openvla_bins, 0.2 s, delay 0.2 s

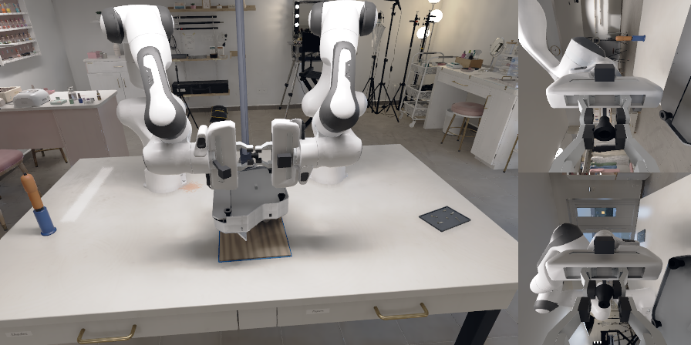R -29 -47 891, 100 -5 6, 1 88 47, 30. L 2 -48 893, -100 5 -6, 2 88 47, 22. Camera 695, -2 -88 -47

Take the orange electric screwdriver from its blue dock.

102 129 128 128 125 134 97 137 128 133 121 133 119 0
